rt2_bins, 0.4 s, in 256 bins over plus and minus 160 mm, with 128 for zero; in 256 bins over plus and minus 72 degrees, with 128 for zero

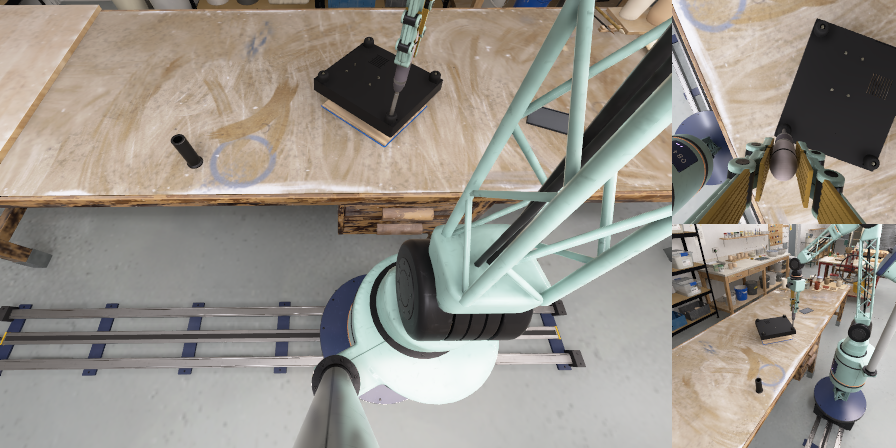R 491 -213 299, 1 2 -100, 57 -82 -1, 30. Base. Head -26 65. Camera 34 183 653, 38 -19 -91, -44 -90 0

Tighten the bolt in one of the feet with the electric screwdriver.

0 128 128 127 128 128 128 255 128 128 128 128 128
